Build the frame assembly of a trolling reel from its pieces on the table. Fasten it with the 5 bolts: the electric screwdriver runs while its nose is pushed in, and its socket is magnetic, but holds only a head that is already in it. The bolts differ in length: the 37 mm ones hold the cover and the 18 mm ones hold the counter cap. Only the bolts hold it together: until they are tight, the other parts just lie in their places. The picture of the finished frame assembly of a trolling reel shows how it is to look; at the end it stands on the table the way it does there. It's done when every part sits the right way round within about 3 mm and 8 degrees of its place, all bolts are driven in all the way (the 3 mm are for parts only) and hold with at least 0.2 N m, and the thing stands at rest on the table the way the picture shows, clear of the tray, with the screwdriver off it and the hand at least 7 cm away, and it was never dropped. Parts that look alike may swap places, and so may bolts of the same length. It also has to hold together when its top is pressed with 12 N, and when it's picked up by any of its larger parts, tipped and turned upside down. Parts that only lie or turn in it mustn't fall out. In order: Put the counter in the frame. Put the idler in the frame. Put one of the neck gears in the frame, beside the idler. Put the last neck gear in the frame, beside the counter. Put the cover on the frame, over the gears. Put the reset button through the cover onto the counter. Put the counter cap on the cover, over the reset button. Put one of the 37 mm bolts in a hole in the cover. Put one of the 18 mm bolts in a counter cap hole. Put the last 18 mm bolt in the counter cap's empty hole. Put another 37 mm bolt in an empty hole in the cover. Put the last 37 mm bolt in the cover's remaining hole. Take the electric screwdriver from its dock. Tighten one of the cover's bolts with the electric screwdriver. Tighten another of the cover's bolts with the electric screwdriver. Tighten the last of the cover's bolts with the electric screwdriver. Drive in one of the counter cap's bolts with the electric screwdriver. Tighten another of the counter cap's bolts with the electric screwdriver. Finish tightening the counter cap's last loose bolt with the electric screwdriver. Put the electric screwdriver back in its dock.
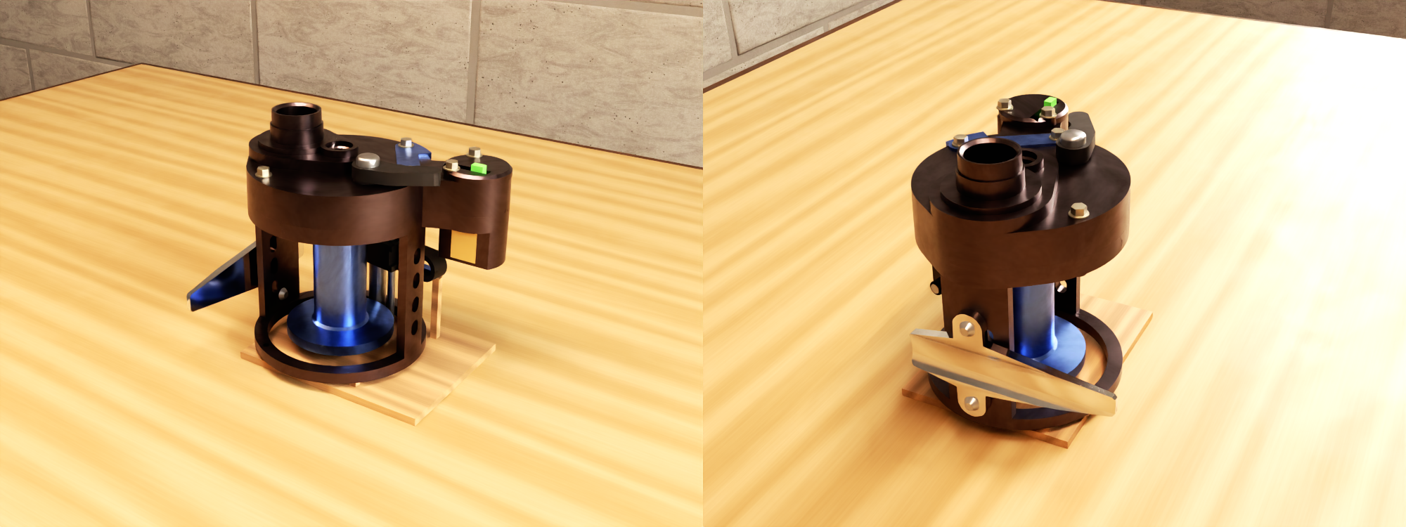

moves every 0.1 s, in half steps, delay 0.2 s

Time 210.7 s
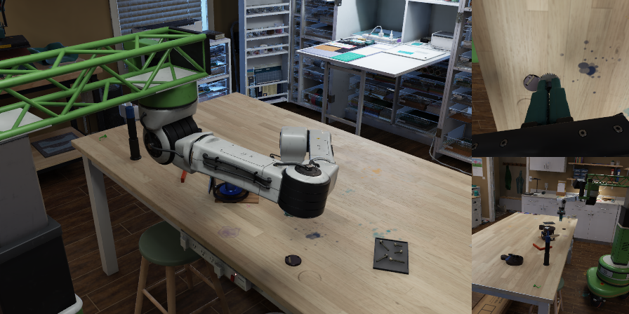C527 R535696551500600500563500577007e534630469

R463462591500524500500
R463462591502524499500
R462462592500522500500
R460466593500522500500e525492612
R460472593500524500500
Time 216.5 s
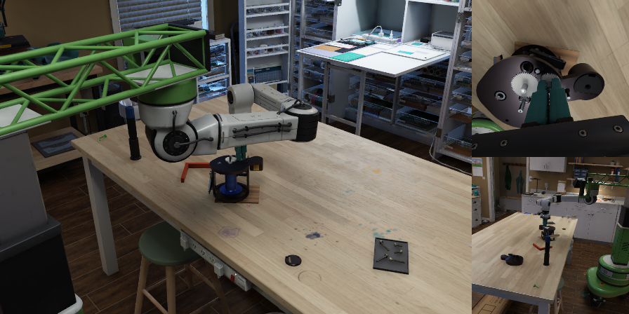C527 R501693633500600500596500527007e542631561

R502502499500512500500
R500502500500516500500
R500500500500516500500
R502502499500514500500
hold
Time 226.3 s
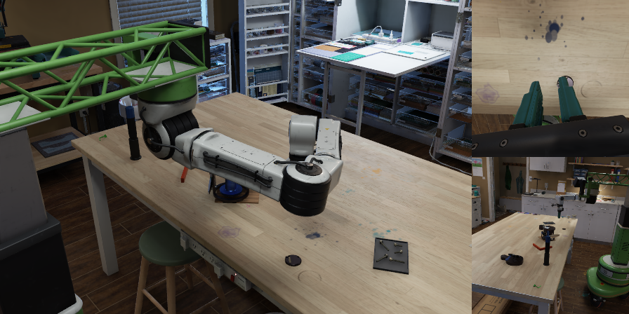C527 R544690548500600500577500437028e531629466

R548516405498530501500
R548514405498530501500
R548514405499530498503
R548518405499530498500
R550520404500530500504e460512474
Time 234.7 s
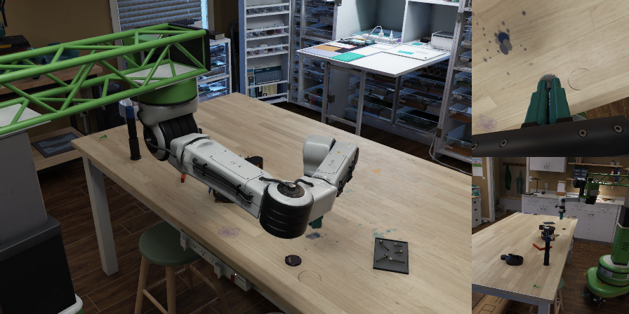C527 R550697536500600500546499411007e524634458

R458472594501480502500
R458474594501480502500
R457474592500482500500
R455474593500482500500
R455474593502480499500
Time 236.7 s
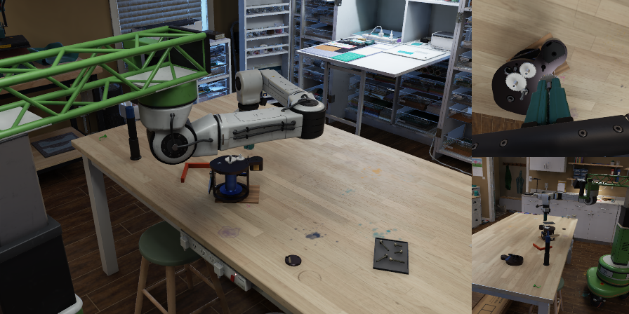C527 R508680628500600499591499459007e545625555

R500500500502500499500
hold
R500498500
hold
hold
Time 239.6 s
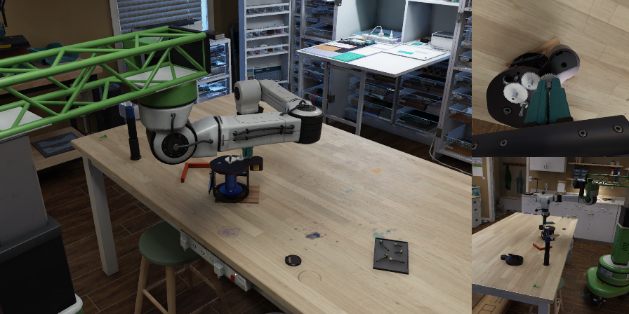C527 R507689630500600500594500466007e544630557

R500510500
R500508500
R502508499
hold
R502504499
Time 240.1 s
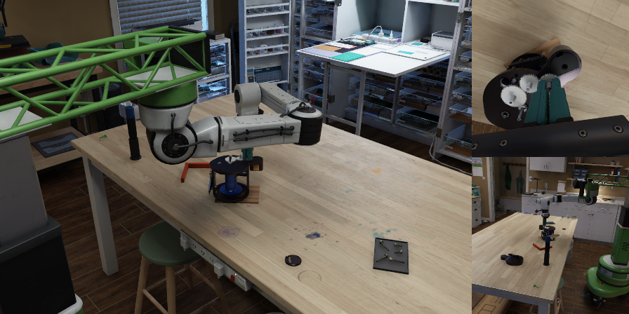C527 R507692630500600500594500466007e544631556

R500504500499498498500
R500504500499494498500
R500504500500490500500
R502504499500488500500
R502504499500490500500
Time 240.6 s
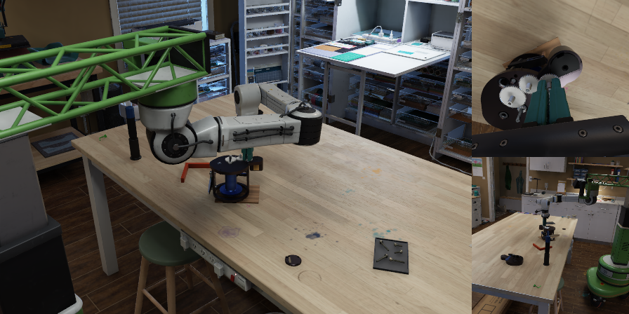C527 R507693630500600500595500469007e544631557

R500504500499500498500
R500504500499512498500
R500504500500518500500
R500506500500520500500
R500506500500518500500
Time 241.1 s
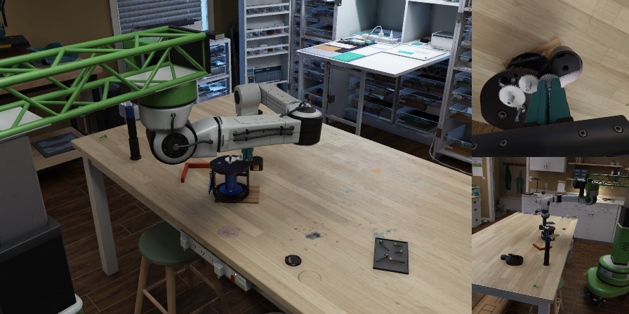C527 R507693630500600500595500468007e544631557

R500506500499512498500
R500506500499500498500
R500506500499490498500
R500506500500488500500
R500508500500490500500
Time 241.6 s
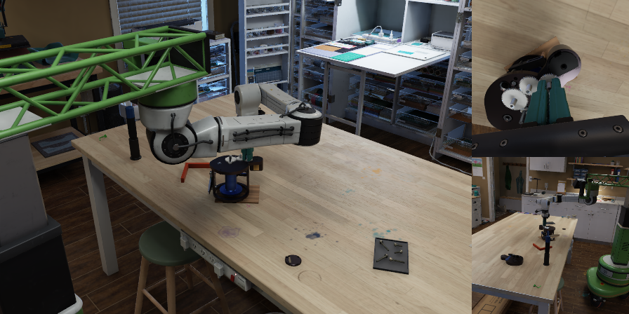C527 R507693630500600500592500461007e544631556

hold
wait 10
R500506500
R500500500499498498500
R500498500
hold
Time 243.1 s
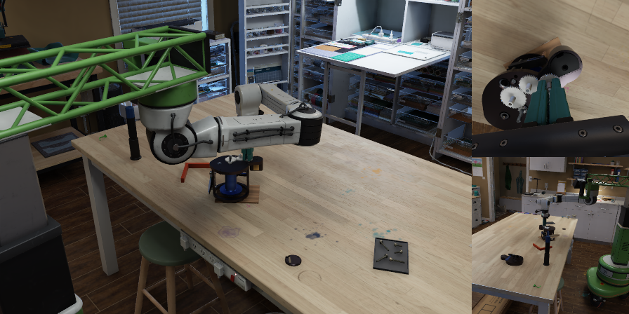C527 R507693630500600500594501466007e544631556

R500500500500498500500
R500504500500492500500
R500506500500486500500
R502506499500482500500
R502506499500484500500
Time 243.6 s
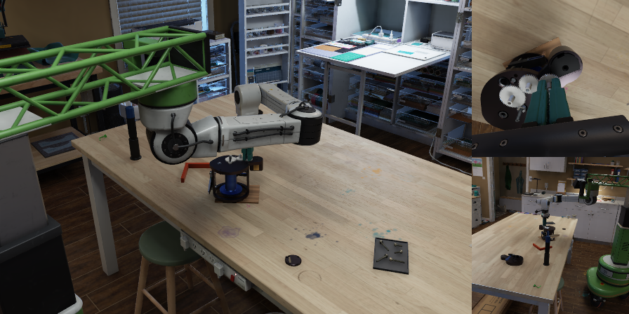C527 R507693630500600500595500470007e544631557

R500506500499502498500
R500508500499518498500
R500508500500526500500
R500508500500528500500
R500508500499524498500
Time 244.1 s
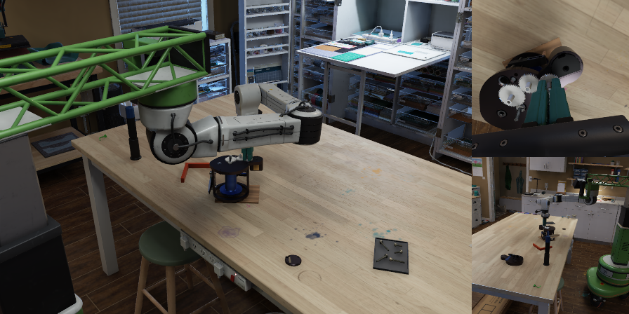C527 R507693630500600500595500470007e544631557

R500502500499516498500
R500504500500500500500
R500504500500486500500
R500504500500482500500
R500504500500486500500
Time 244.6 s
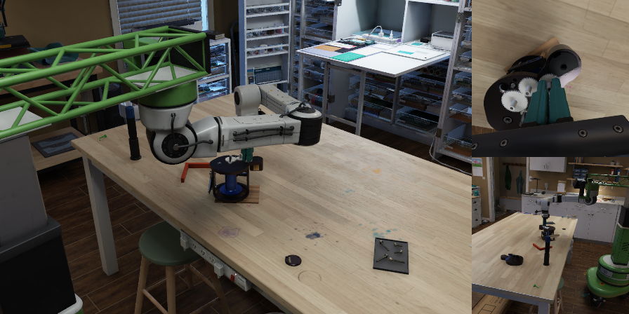C527 R507693630500600500591500459007e544631557

hold
hold
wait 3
R500504500500498500509
hold
hold
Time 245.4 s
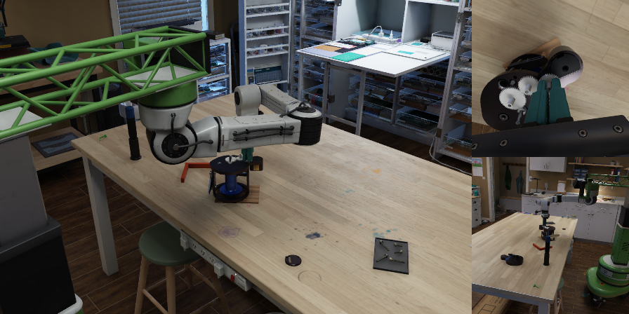C527 R507693630500600500594500467007e544631557

hold
hold
hold
hold
R499502498
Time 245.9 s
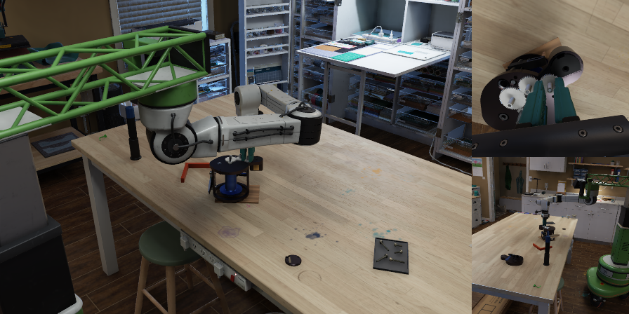C527 R507693630500600500594500467016e544631557

R499496498
R499486498
R500474500
R500460500e501486502
R500452500
R500452500
R500458500
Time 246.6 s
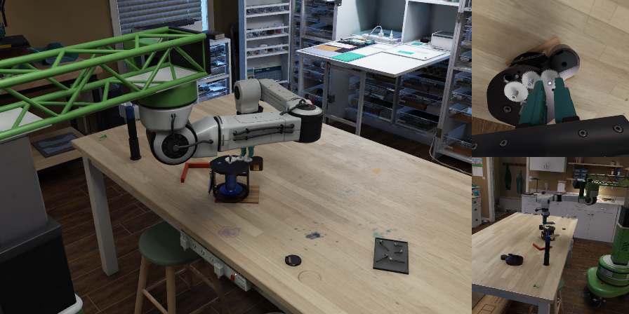C527 R507687630500600500594500467016e544629557

R502474499
hold
hold
hold
hold
hold
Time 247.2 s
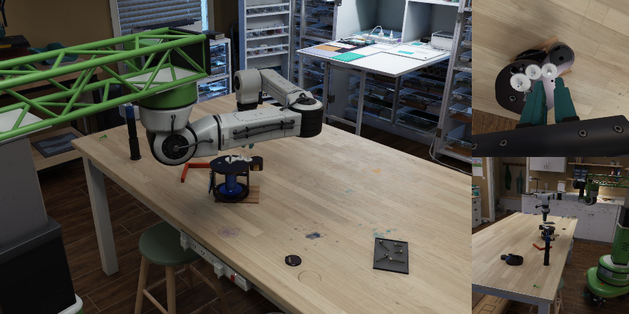C527 R507680630500600500594500467016e544625557

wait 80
R499496498
R499486498
R500470500
R501448502
R500432500
R500434500
R500446500
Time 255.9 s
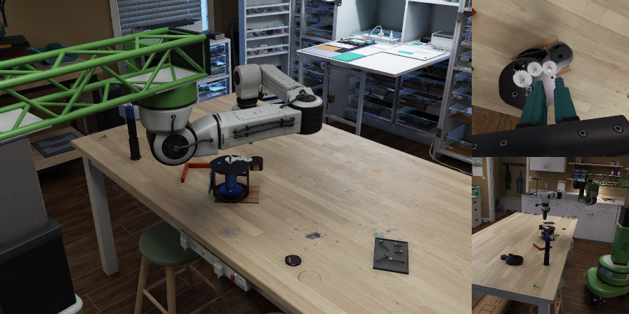C527 R507675630500600500594500467016e544621557

R500468500
hold
hold
hold
hold
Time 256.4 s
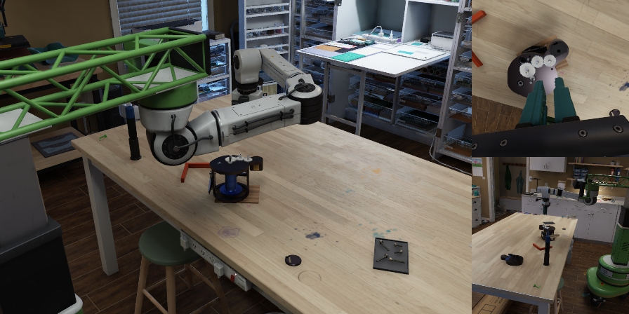C527 R507663630500600500594500467016e544615557

hold
B500503500
B501509500
B502516500
B503524500
B503531500
B504537499
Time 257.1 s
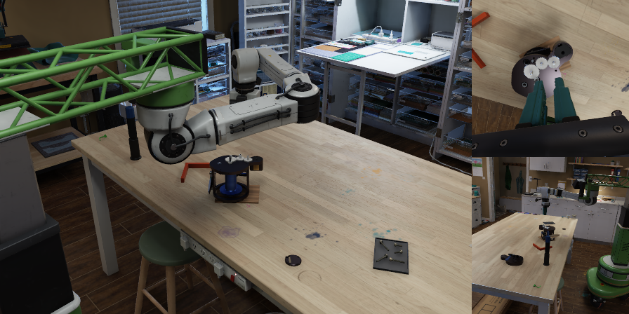C527 R504663633500600500594500467016e541615560

B505544499
B506550500
B506555500
B506559499
B507563499
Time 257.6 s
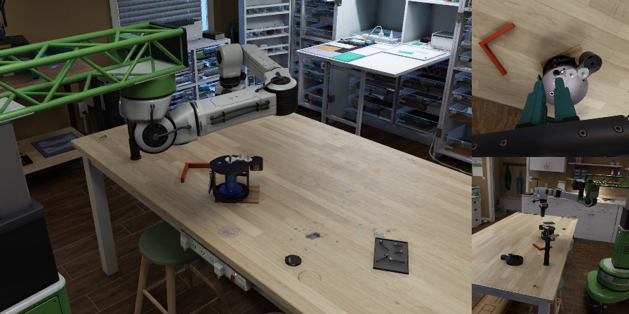C527 R490663650500600500594500467016e527615577

B508566500
B508568500
B507569500
B507569500
B508568499
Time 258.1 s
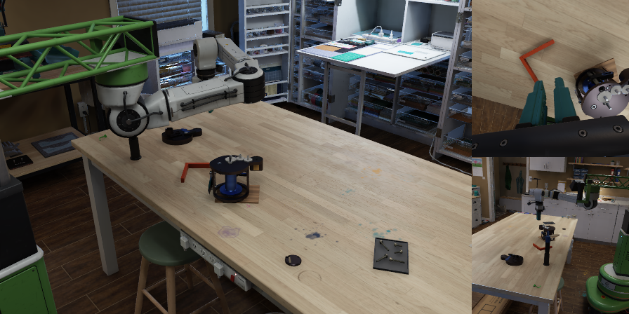C527 R469663677500600500594500467016e505615604

B508567499
B507565500
B507561500
B507557499
B506553499
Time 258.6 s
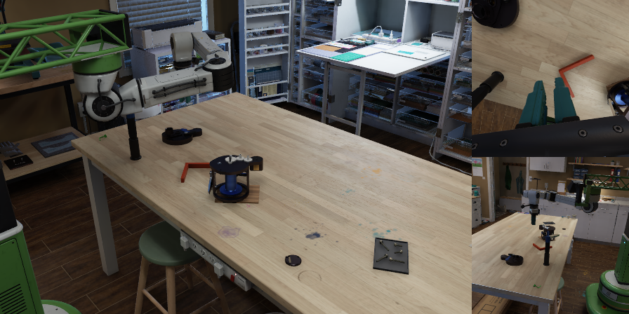C527 R445663705500600500594500467016e482615632

B505548500
B505542500
B504535500
B503528500
B502521500
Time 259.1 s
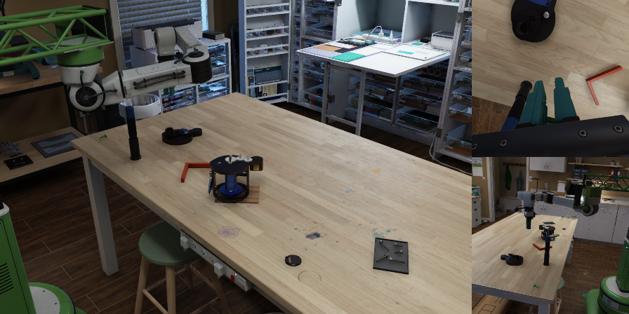C527 R428663727500600500594500467016e464615653

B501513500
B501506500
hold
hold
hold
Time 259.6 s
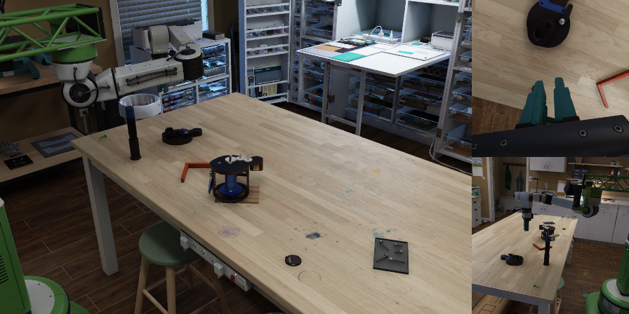C527 R421663734500600500594500467016e458615661

hold
hold
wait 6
R500500500500500500518
R500508504500494500500
R504516511500488500536
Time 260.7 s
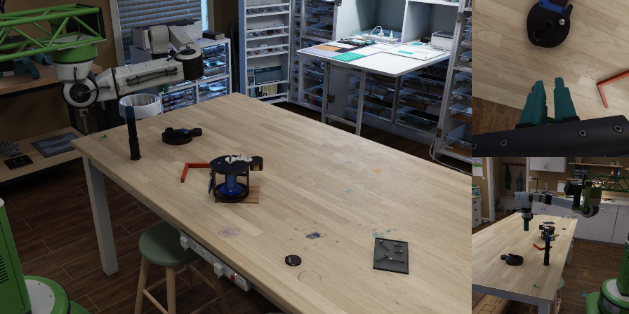C527 R421663734500600500594500467016e458615661

R504530520500478500500
R507544528500470500540
R511558540500460500533
R515568544500452500500
R513574545502450499500
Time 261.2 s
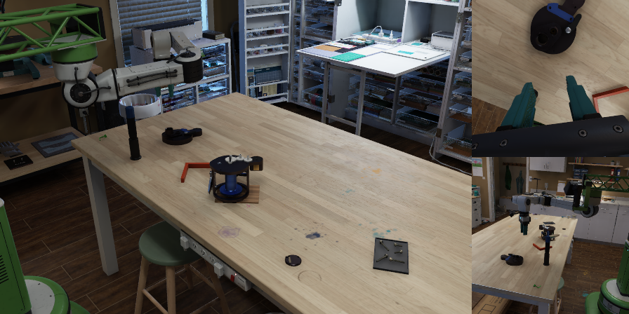C527 R423671739500600500599500484051e457618664

R511574540502456499500
R509566534502464499500
R509556525500474500500
R507542517500484500500
R503532510502492499500
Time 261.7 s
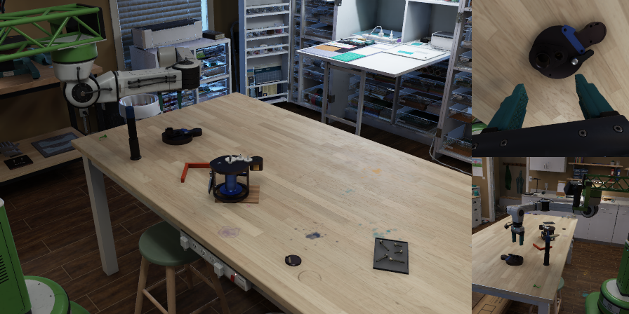C527 R426689750500600500597500523070e453628671

R500518504502496499500
hold
hold
hold
hold
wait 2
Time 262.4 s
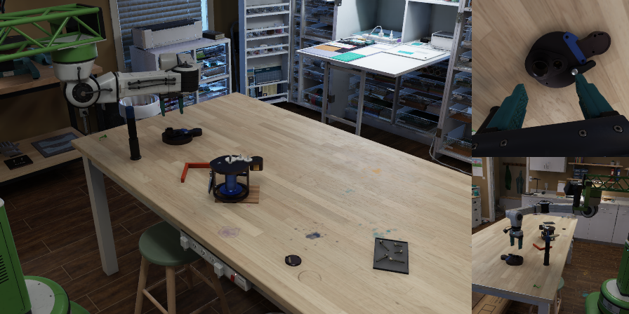C527 R426695751500600500596500528070e452631673

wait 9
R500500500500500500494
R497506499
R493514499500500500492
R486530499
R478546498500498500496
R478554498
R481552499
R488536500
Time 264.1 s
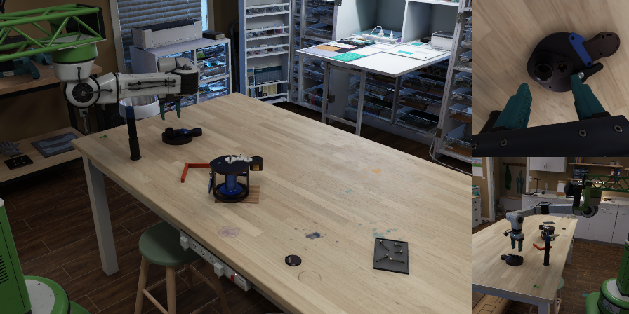C527 R424701751500600500596500529058e451635674

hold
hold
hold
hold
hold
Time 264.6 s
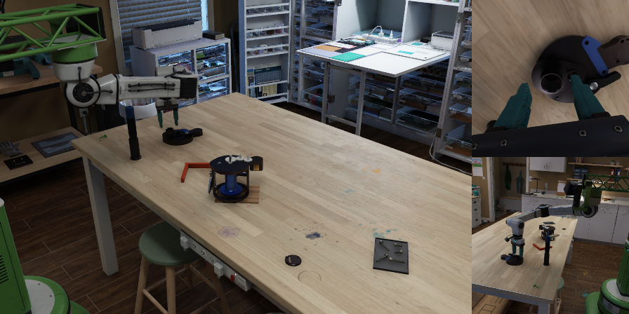C527 R421709751500600500596500529058e450639675

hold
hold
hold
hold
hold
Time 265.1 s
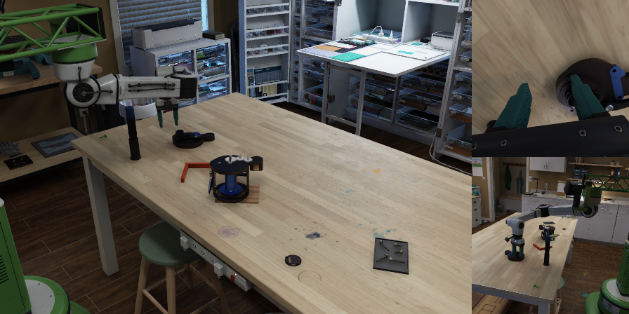C527 R421709751500600500596500529058e450639675

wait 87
R501500497
R508500493500504500500
R518500488500510500500
R531500481500516500500
R540500473500520500500
R545500470500522500500
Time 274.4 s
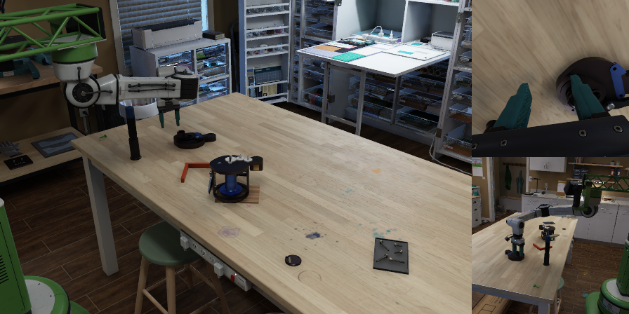C527 R424709750500600500597500524058e451639673

R546500472500520500500e518508463
R539500479500518500500
R526500485500514500500
R512498493
hold
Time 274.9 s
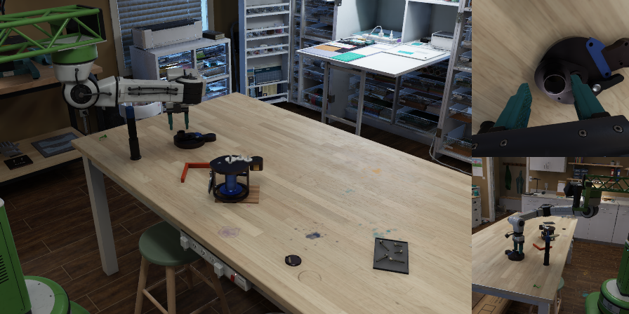C527 R434709743500600500600500507058e455640664

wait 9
R502502499500500500494
R502510499
R502518499
R499526498
R501526497
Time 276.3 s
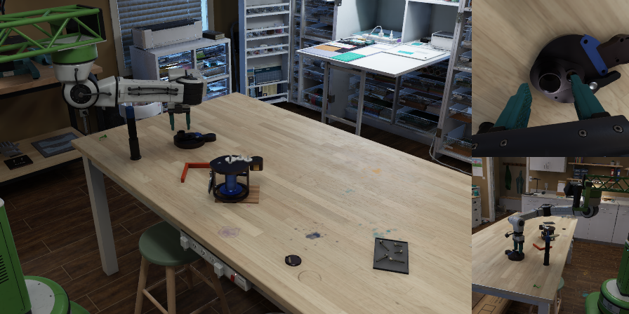C527 R436710743500600500600500506057e456640663

R501522497
R502514499
R500510500
R501506502
R498504501
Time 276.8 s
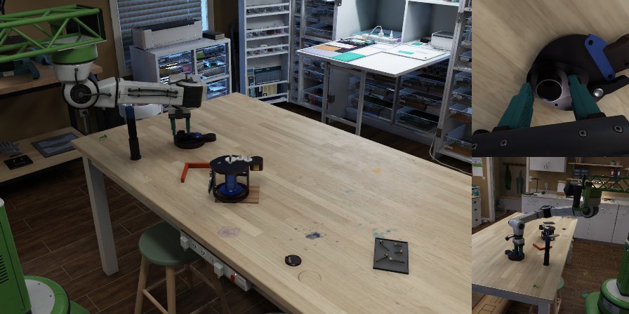C527 R436716742500600500600500506052e455643663

R500502500
R500502500
R500502500500500500460
R500502500500500500460
R500500500500500500460
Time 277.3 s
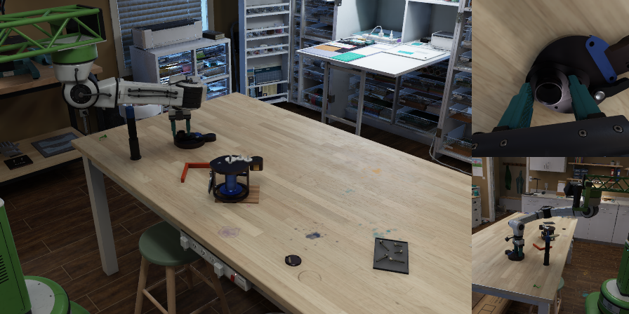C527 R436717742500600500600500506052e455644663

hold
R500498500500500500460
R502500499500500500462
hold
hold
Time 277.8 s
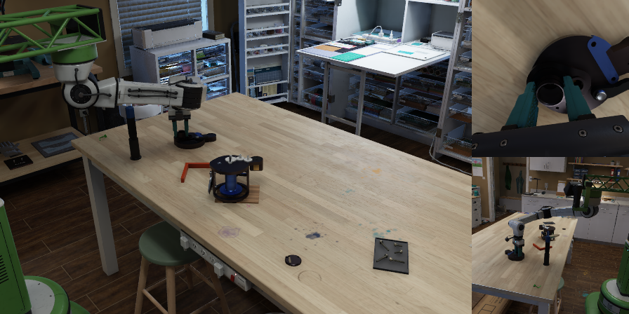C527 R436717743500600500600500506038e455644663

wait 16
R502498499
R502494499
R502486499
R500474500
R500466500
R500462500
R502468499
R500480500
